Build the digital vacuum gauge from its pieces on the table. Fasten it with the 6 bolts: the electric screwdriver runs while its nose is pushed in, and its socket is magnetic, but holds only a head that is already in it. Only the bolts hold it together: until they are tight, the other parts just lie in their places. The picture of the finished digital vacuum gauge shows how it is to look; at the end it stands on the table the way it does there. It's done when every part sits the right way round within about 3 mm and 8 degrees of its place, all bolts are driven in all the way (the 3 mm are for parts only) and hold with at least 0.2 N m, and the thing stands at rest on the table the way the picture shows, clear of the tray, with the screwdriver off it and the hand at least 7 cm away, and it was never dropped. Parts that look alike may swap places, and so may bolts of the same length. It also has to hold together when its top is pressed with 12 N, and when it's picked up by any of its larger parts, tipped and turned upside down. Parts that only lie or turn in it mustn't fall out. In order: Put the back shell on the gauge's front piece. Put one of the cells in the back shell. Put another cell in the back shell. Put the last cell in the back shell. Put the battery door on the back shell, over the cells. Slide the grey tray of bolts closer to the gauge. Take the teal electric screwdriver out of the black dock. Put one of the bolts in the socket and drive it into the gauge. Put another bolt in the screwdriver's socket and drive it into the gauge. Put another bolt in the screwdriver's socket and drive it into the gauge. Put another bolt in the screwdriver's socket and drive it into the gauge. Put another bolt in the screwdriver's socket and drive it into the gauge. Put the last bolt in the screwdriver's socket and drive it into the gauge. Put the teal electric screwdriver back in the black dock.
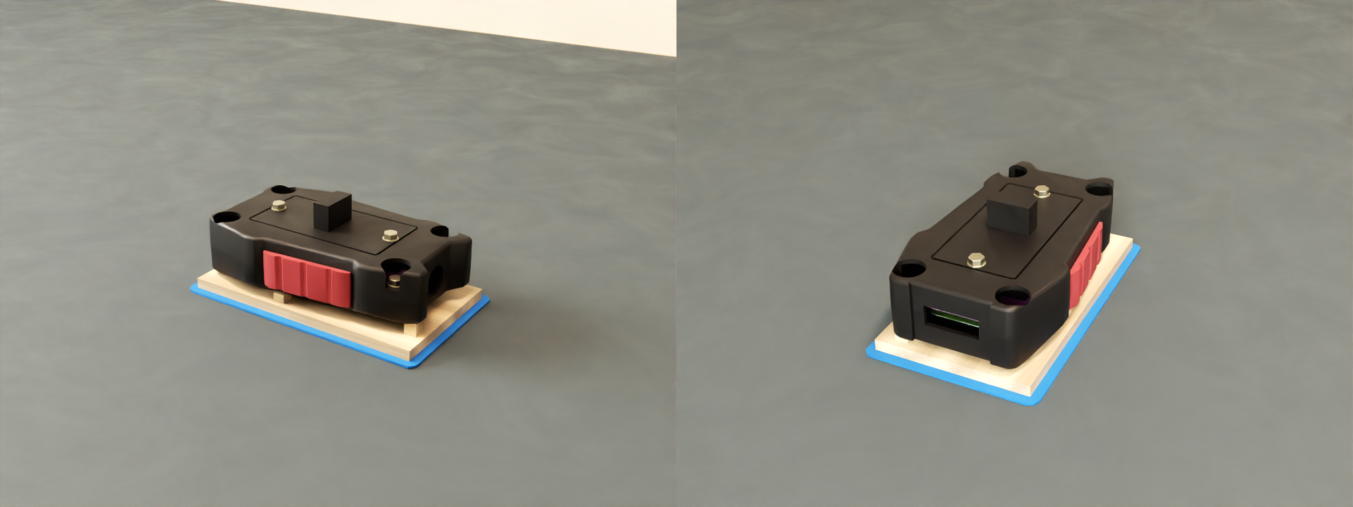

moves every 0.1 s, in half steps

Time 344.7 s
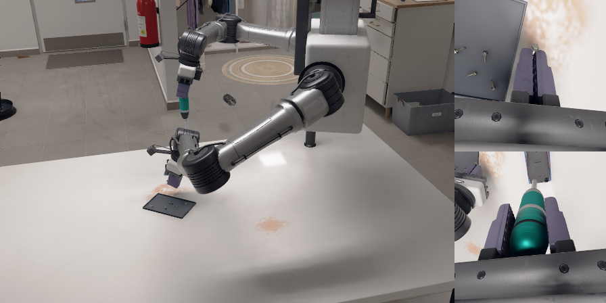C527 R455656662474597501505501600032e493620739 L448721625465593513536500593002e480661540

R510500483500544500500 L522492550523530547500
R509502485500544500500 L522490550525530548500
R510502487500544500500 L523490553529528546500
R511502486500544500500 L527488552532528543500
R513500484500544500500 L533488551534530542500
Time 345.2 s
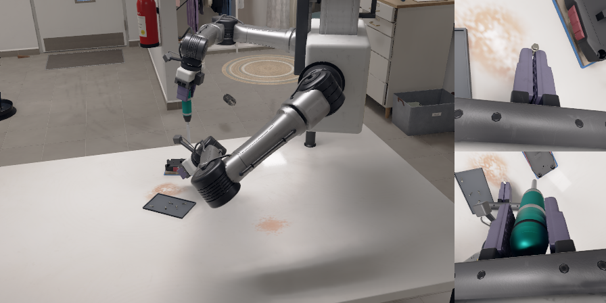C527 R458657658476597511545501589032e490620731 L454718639439565546560499580002e487670538

R514500481502544499500e490476472 L538488553535530539500
R513504484502542499500e492464473 L540492552530524533500
R511508486500542500500 L535496546520514520500
R510512489500538500500e496494480 L523500532510506509500
R509512490500530500500e497482484 L509498516
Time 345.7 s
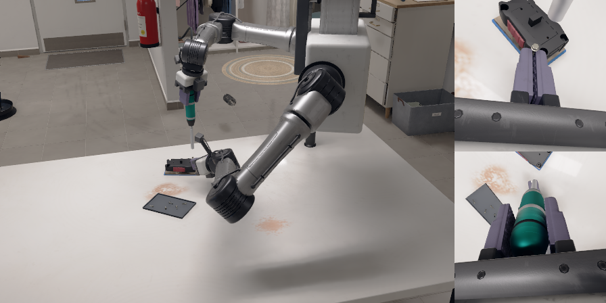C527 R461659654483597520575500566032e488615724 L464717651437537568573500568002e495682539

R504508494500518500500e500478489 L501500502
R501502497500508500500
R500502500500502500500
hold
hold
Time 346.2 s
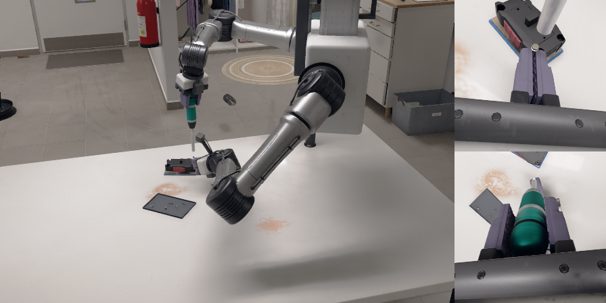C527 R462661654485597521581500559032e488613723 L464717651437537568573500568002e495683539

hold
R500498500
hold
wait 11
R502508499
R502518499
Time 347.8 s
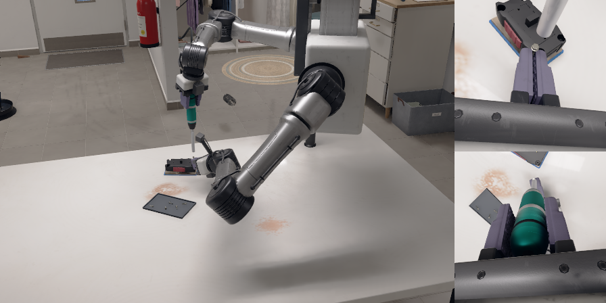C527 R462662654484597521581500559032e488613723 L464717651437537568573500568002e495683539

R501520497
R499516498
R497512499 L500498500
R497508499
hold
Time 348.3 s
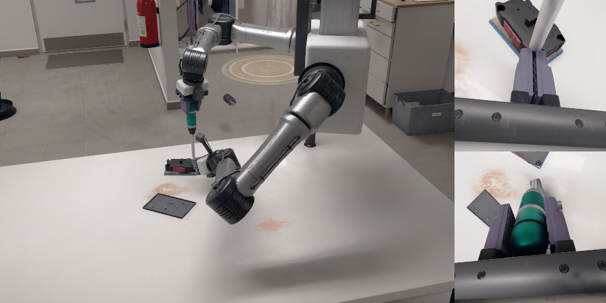C527 R462666653485597521581500559032e487616723 L464716651437537568573500568002e495683539

R498500501
hold
hold
hold
hold
hold
hold
hold
hold
hold
hold
hold
hold
hold
hold
hold
hold
R500500500
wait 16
R499500498
R499502498
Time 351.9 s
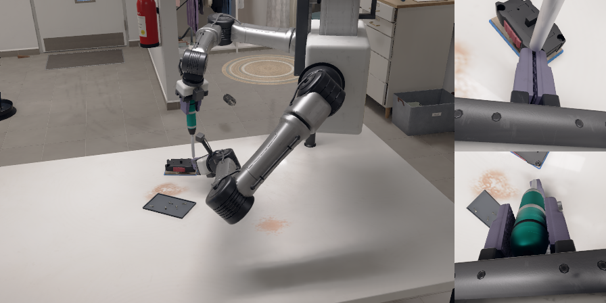C527 R462666653485597521581500559032e487616723 L464717651437537568573500568002e495683539

R501502497501494502500
R500502500498482501500
R498502501498472501500
R497502499500468500500 L498498501501500502500
R498500496500468500500
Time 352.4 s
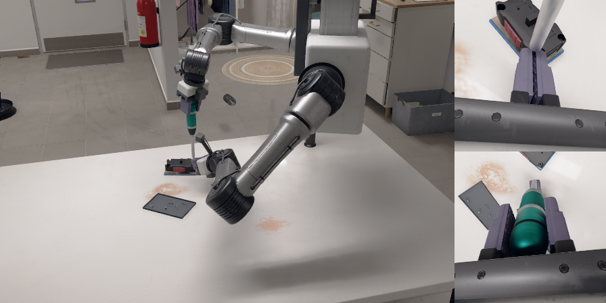C527 R461667653480596518567500574031e488616724 L464717651437537568573500568001e495683539

R499500498500470500500e505494511
R500500500500470500500
R500500500500470500500
R500500500500470500500 L500496500
R497502499499468498500
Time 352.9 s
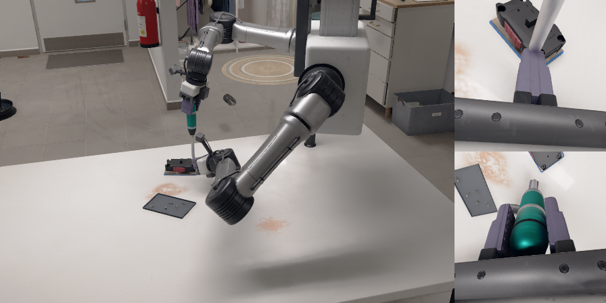C527 R461667653476596511543500590032e489616726 L464716651437537568573500568000e495683539

R497500499499468498500
R499500498500470500500
R499498498500470500500
R499498498500470500500
R499498498500470500500
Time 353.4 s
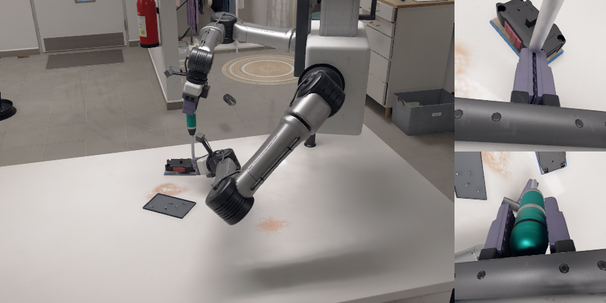C527 R461667652474596504516500599032e490617729 L464716651437536568573500568002e495683539

R499498498498470501500
R499498498497470499500e505496511
R499498498500470500500
R502498499500468500500
R500498500498468501500
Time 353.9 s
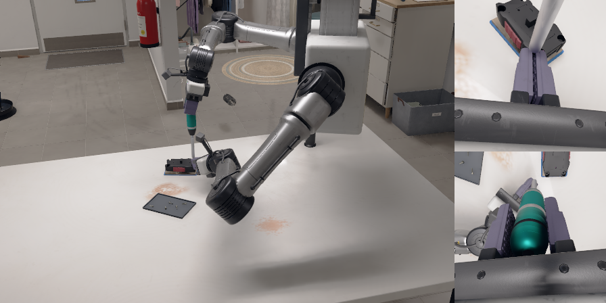C527 R461667652473596496487500599032e491617732 L464716651437536568573500568002e495683539

R500498500499476498500
hold
R500498500500498500500
R500498500
hold
hold
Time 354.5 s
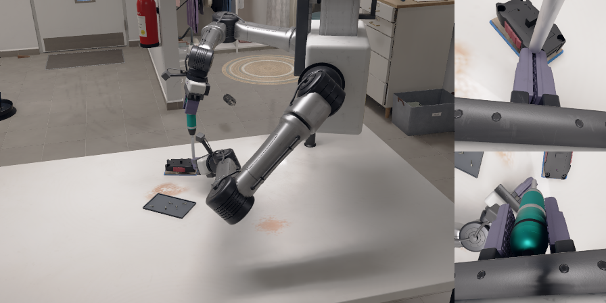C527 R461667652474596494479501598032e491617734 L464716651437536568573500568002e495683539

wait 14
R500496500
hold
R499496498
hold
hold
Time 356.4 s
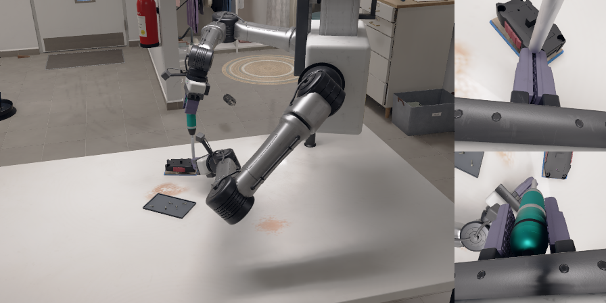C527 R461666651474596494479501598032e491617733 L464716651437536568573500568002e495683539

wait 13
L500502500500500500514
L500502500500500500509
hold
hold
hold
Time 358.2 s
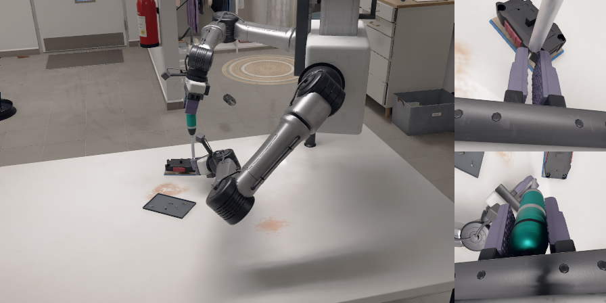C527 R461666651474596494479501598032e491617733 L464717651437536568573500568011e495683539

hold
hold
hold
hold
hold
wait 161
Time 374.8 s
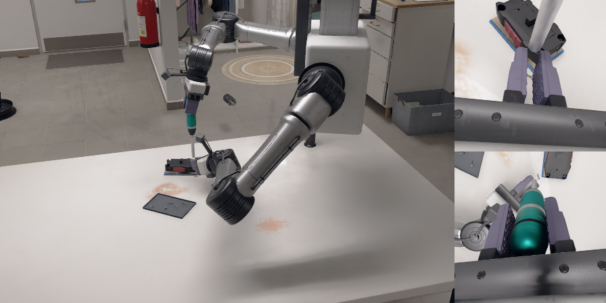C527 R461666651474596494479501598032e491617733 L464717651437536568573500568011e495683539

R502490506
R505470515500502500500
R513460536500504500500
R527470567500512500500
R535484591500518500500
